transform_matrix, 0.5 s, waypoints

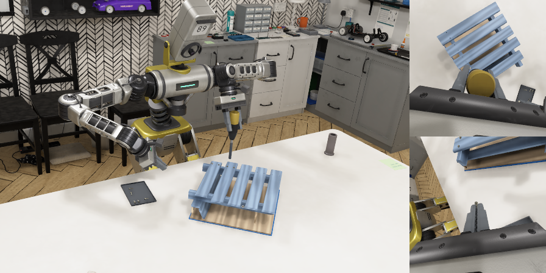R 367 -269 102, 3 70 -72, 84 -41 -36, 2. L 488 -37 267, 43 -3 -90, -8 -100 0, 36. Base. Camera 1645 -1066 944, -72 55 -42, 58 81 7
right matrix: 0.542 0.840 0.027 0.367 0.592 -0.405 0.696 -0.269 0.596 -0.361 -0.717 0.102; gripper: 0.002
left matrix: 0.898 -0.077 0.432 0.488 -0.072 -0.997 -0.030 -0.037 0.433 -0.004 -0.901 0.267; gripper: 0.036
base: 0.000 0.000 0.000

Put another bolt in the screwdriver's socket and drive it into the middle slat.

right matrix: 0.131 0.991 0.037 0.361 0.262 -0.071 0.962 -0.200 0.956 -0.117 -0.269 0.138; gripper: 0.000
left matrix: 0.841 -0.358 0.405 0.440 -0.325 -0.934 -0.150 -0.092 0.432 -0.006 -0.902 0.298; gripper: 0.026
